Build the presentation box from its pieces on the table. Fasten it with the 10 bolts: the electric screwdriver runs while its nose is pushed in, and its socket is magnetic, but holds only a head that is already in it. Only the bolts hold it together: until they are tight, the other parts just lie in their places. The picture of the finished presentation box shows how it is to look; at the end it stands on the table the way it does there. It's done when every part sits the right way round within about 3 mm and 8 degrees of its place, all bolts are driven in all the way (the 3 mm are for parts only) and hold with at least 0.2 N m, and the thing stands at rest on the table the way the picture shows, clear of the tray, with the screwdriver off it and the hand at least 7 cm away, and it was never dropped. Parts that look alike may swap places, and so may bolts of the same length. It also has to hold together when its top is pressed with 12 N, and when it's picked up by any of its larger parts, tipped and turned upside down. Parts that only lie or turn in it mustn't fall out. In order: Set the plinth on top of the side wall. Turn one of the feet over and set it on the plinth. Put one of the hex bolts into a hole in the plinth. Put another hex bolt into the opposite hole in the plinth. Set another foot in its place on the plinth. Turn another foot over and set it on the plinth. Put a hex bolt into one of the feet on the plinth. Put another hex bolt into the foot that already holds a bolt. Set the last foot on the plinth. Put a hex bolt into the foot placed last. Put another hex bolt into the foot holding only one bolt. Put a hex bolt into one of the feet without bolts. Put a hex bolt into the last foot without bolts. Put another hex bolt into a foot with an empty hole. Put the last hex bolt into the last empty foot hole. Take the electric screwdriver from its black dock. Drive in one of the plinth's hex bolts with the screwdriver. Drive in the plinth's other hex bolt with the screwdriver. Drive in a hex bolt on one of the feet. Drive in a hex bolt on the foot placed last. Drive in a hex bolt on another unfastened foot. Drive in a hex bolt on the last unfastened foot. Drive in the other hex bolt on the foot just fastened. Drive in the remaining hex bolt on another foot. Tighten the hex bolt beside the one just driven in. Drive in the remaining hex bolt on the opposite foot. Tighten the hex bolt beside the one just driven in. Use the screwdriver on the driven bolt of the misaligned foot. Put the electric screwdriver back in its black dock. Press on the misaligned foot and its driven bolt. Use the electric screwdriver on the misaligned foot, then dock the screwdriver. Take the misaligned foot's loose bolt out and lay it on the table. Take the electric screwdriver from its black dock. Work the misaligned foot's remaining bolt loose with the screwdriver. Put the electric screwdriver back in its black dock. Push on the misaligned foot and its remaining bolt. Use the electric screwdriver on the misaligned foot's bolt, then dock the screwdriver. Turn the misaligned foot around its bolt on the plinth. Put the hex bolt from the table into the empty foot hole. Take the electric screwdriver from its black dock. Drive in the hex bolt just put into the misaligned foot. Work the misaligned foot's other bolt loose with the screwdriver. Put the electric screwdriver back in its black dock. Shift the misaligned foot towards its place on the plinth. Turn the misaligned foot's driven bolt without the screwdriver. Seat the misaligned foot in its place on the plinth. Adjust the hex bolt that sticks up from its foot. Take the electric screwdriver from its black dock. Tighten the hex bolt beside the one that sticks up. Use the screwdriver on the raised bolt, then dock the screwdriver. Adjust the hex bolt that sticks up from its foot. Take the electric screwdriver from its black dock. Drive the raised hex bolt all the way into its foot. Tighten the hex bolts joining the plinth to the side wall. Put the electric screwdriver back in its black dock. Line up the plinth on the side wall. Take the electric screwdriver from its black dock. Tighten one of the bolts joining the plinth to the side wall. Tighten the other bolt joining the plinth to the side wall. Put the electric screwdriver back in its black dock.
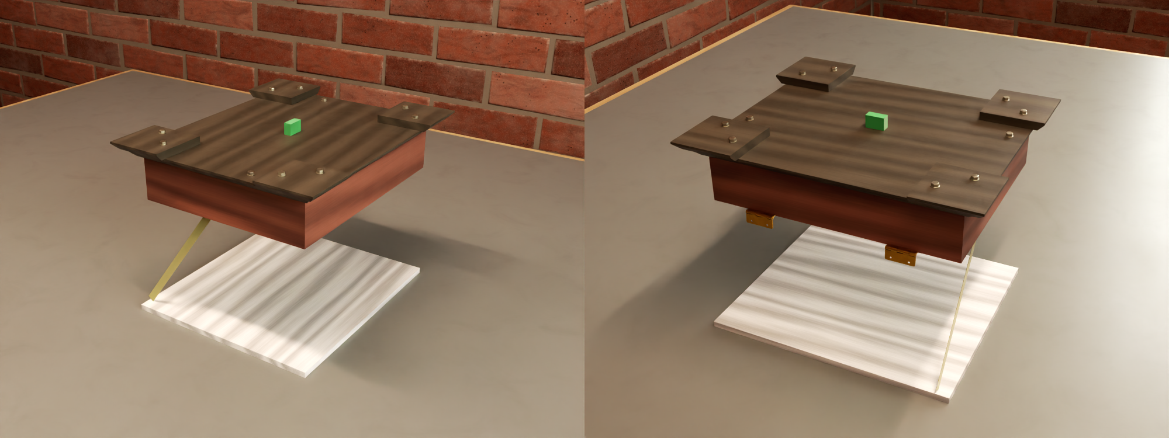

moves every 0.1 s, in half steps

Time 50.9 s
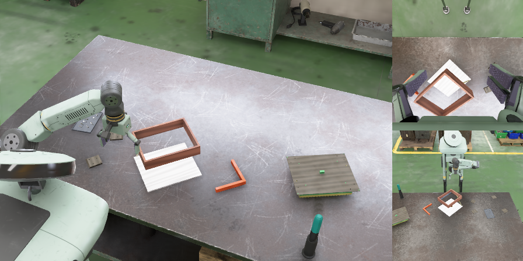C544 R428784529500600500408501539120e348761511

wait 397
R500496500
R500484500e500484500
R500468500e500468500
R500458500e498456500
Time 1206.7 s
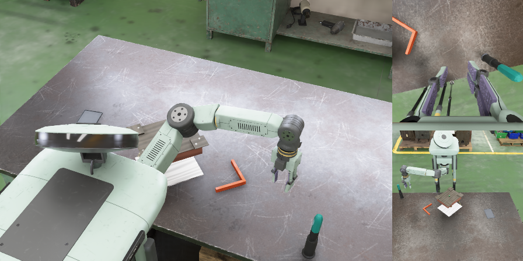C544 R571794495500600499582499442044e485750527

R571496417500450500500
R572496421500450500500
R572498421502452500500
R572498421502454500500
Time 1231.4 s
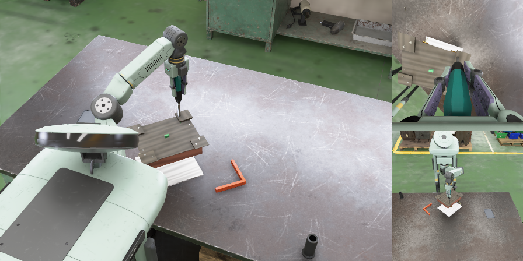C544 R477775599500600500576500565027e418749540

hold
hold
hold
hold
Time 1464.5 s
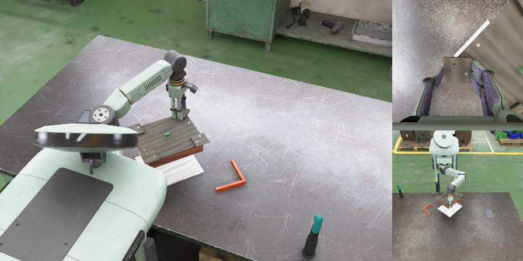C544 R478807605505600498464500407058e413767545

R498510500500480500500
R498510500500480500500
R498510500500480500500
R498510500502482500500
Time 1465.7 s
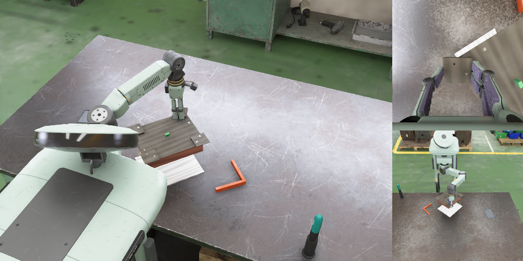C544 R477807606506600499489500401058e411767544

R498508500500490500500
R498508500500484500500
R496508501500482500500
R496508501500482500500
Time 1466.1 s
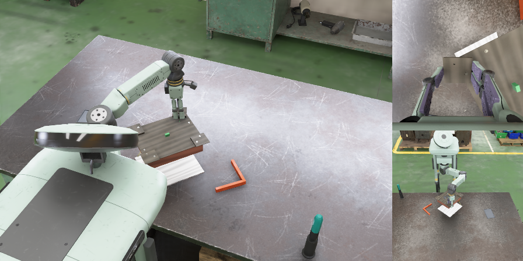C544 R476807606506600499499499400058e411767544

R496508501500482500500
R498508500500482502500
R498508500500482502500
R496508501500480500500
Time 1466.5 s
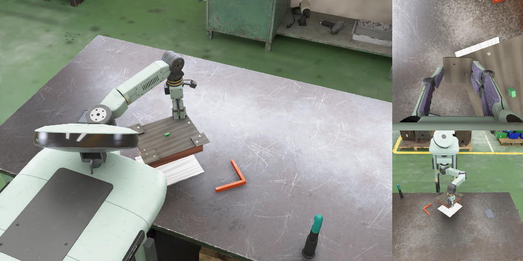C544 R476807606506600500512499401058e410766544

R496508499502480500500
R496508499502480500500
R496508501500482500500
R496508501498482502500
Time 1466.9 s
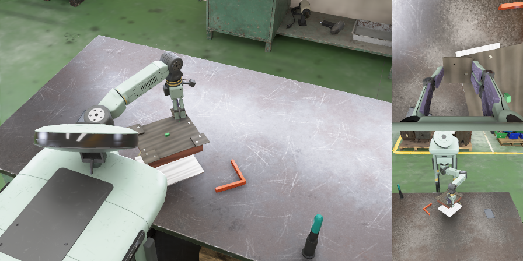C544 R475807606507600501525499403058e409766543

R496508499500482502500
R498508498500480502500
R496508499500480500500
R498508498500484500500
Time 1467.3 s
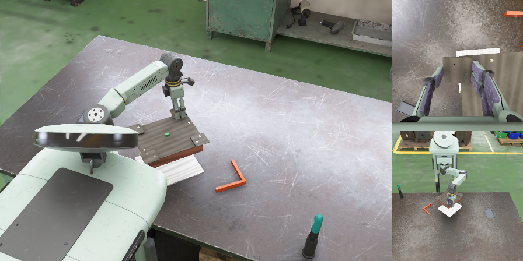C544 R475807606506600502538499407058e408765543

hold
hold
hold
hold
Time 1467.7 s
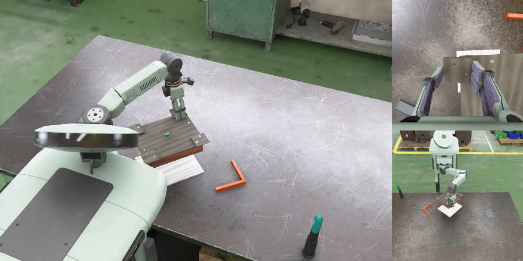C544 R475807606506600502540500408058e408765543

R500508500500498502500
R498508498500492502500
R498508498500486500500
R498508498500482500500
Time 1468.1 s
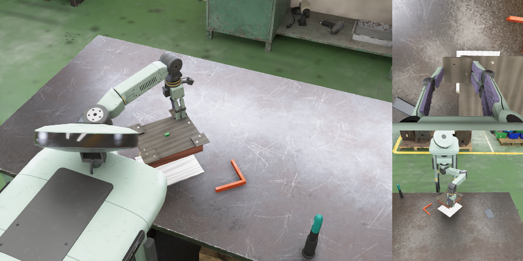C544 R474807606506600502546499411058e408765543

R498508498500482502500
R498508498500482502500
R498508498500482500500
R498508498500482500500
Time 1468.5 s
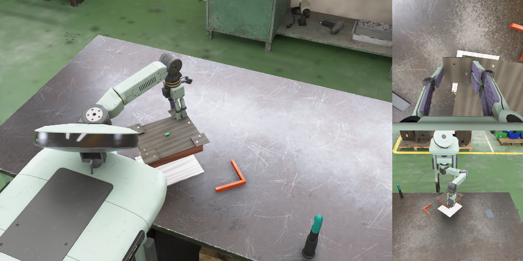C544 R474807606506600503557499418058e407764542

R498508498500480502500
R498508498500480502500
R498508498500482500500
R498508498500482500500
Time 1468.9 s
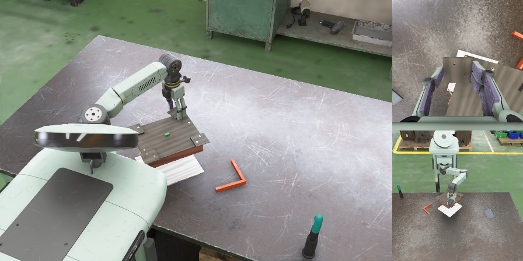C544 R473807605505600504567499426058e406763542

R498508498500482502500
R498508498500482502500
R498508498500480500500
R498508498500480500500
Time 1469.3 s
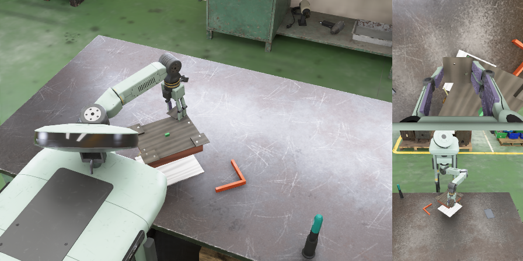C544 R473807605505600505577499436058e406763541

R498508498500484502500
R500508498498490502500
hold
hold
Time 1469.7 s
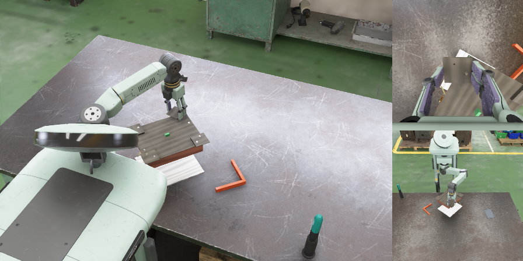C544 R473807605504600504580499440058e406762541

hold
hold
hold
hold
hold
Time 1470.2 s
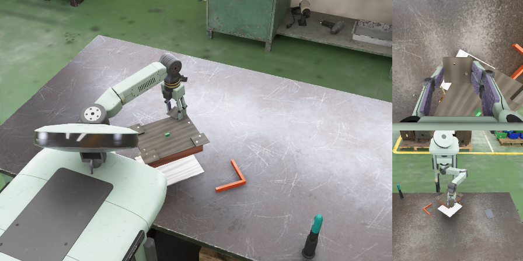C544 R473807605504600504580499440058e406762541

hold
hold
hold
hold
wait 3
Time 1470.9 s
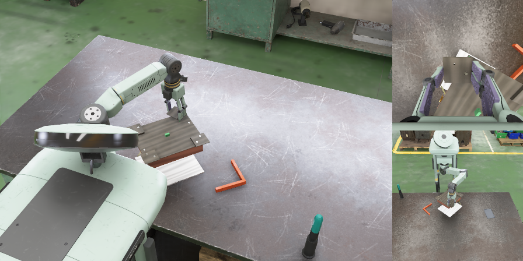C544 R473807605504600504580499440058e406762541

hold
hold
hold
hold
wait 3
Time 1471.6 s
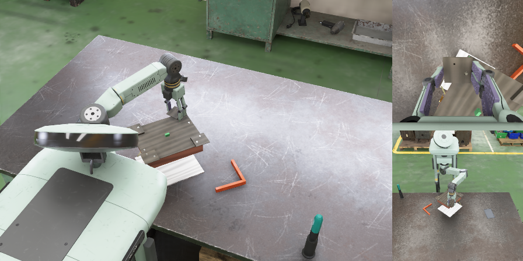C544 R473807605504600504580499440058e406762541

hold
hold
hold
hold
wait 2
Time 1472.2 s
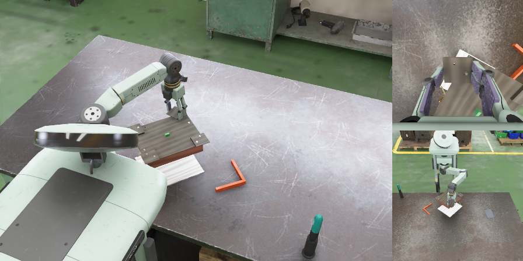C544 R473807605504600504580499441058e406762541

hold
R500508500
hold
hold
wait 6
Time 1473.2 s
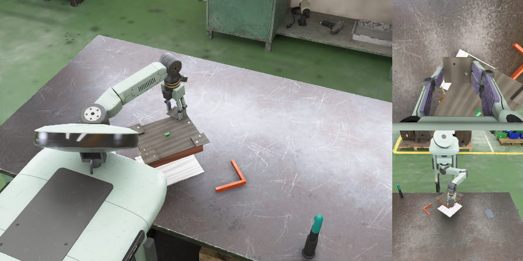C544 R473807605504600504580499440058e406762541

hold
hold
hold
hold
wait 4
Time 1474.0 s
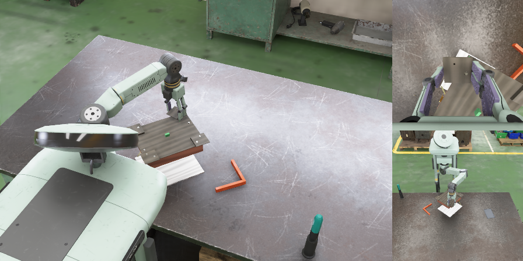C544 R473807605504600504580499440058e406762541

hold
hold
hold
hold
hold
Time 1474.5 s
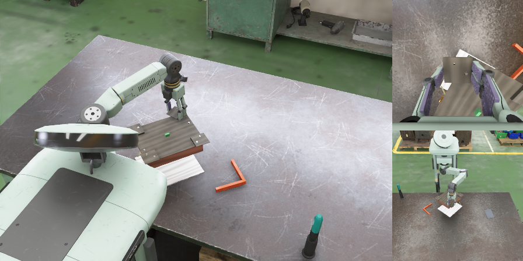C544 R473807605504600504580499440058e406762541

hold
hold
hold
hold
hold
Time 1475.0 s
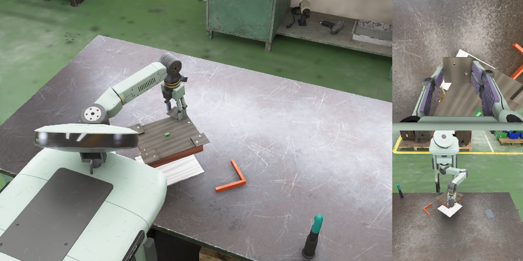C544 R473807605504600504580499440058e406762541

hold
hold
hold
hold
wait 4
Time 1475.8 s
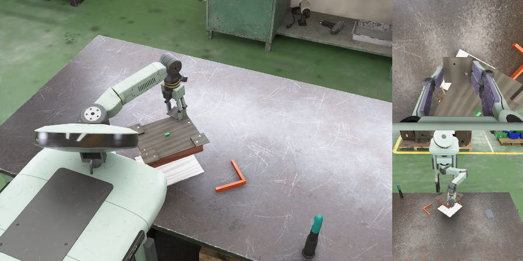C544 R473807605504600504580499440058e406762541

hold
hold
hold
hold
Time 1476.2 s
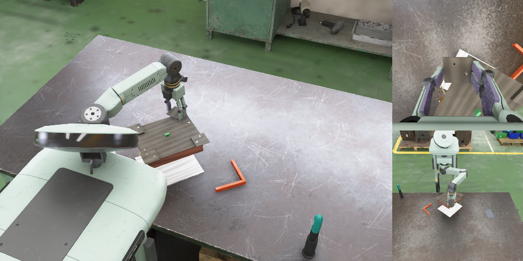C544 R473807605504600504580499440058e406762541

hold
hold
hold
hold
hold
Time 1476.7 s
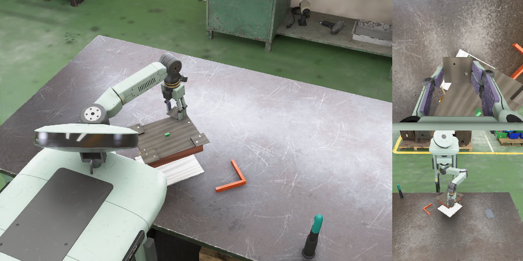C544 R473807605504600504580499440058e406762541

hold
hold
hold
hold
hold
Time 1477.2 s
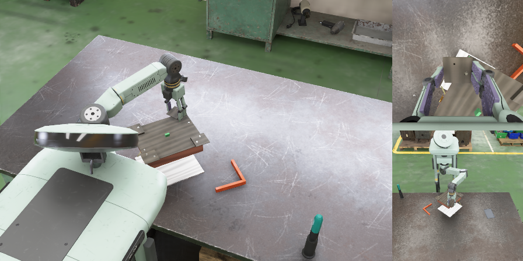C544 R473807605504600504580499440058e406762541

hold
hold
hold
hold
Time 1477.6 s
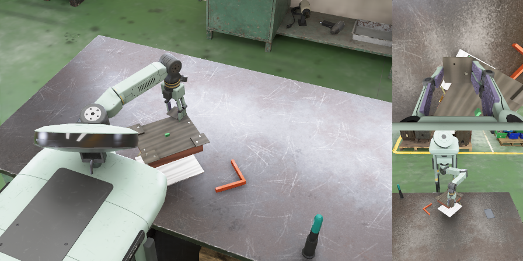C544 R473807605504600504580499440058e406762541

hold
hold
hold
hold
hold
